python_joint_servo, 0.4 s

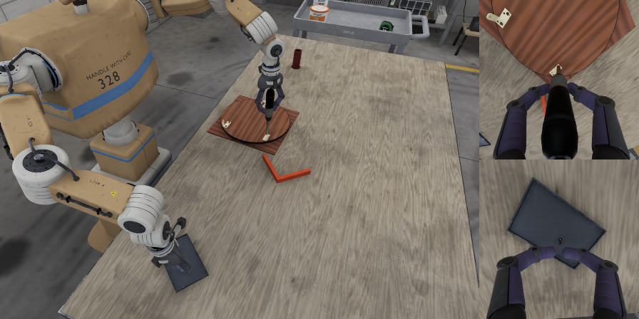R joints 81 40 -93 54 -74 6 112, 470 -389 27, 2 14 -99, 99 -12 0, 9, tips 0 -13 130, 0 12 131. L joints 108 9 -128 56 -66 31 4, 527 228 148, 5 -2 -100, 71 71 2, 23, tips 0 20 146, 0 -20 146. Torso joints 469. Base. Camera 762 -677 824, -25 65 -71, 93 37 1
right.servo_j([1.415, 0.695, -1.619, 0.945, -1.298, 0.110, 1.947])
right.gripper.move(0.009)
right.move_thumb(0.000, -0.013, 0.130)
right.move_index(0.000, 0.012, 0.131)
left.servo_j([1.889, 0.164, -2.226, 0.982, -1.150, 0.546, 0.073])
left.gripper.move(0.023)
left.move_thumb(0.000, 0.020, 0.146)
left.move_index(0.000, -0.020, 0.146)
torso.move(0.469)
base.move(0.000, 0.000, 0.000)

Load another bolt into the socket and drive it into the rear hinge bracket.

right.servo_j([1.416, 0.693, -1.620, 0.941, -1.300, 0.112, 1.946])
right.move_index(0.000, 0.013, 0.131)
left.servo_j([1.873, 0.166, -2.225, 0.986, -1.141, 0.531, 0.077])
left.gripper.move(0.008)
left.move_thumb(0.000, -0.003, 0.136)
left.move_index(0.000, 0.015, 0.128)
